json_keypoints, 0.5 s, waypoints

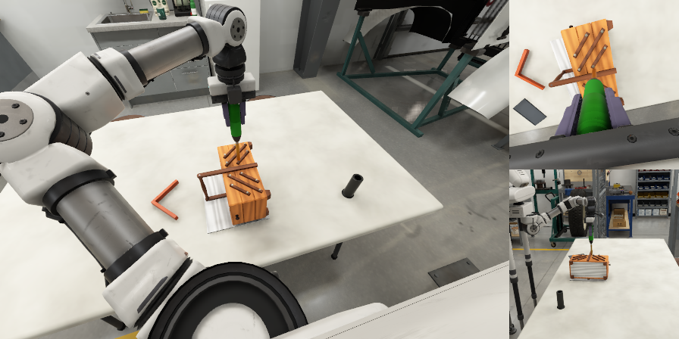R 714 -96 341, 0 0 -100, -2 -100 0, 33. Base. Head -16 49. Camera 245 -21 668, 63 -18 -76, -27 -96 0
{"arm": {"points": [713.5, -95.5, 460.8, 714.1, -69.5, 340.8, 713.1, -122.0, 340.8]}, "base": [0.0, 0.0, 0.000], "head": [-0.277, 0.857]}

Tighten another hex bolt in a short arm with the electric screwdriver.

{"arm": {"points": [722.5, -95.3, 457.2, 723.0, -74.1, 337.1, 722.2, -116.8, 337.2]}, "base": [0.0, -0.1, 0.000], "head": [-0.276, 0.857]}
